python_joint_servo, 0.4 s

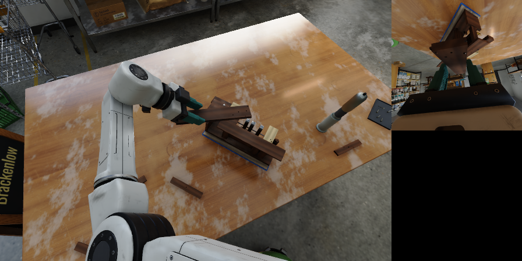R joints -62 57 87 72 -102 -90 100, 784 35 242, -21 -68 -71, 96 -29 0, 46. Torso joints 575. Base. Head -24 62. Camera 501 169 717, 43 -19 -88, -41 -91 0
arm.servo_j([-1.087, 1.001, 1.517, 1.252, -1.788, -1.565, 1.744])
arm.gripper.move(0.046)
torso.move(0.575)
base.move(0.000, 0.000, 0.000)
head.move(-0.419, 1.081)

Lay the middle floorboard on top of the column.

arm.servo_j([-0.849, 1.002, 1.569, 1.225, -1.783, -1.636, 1.894])
arm.gripper.move(0.036)
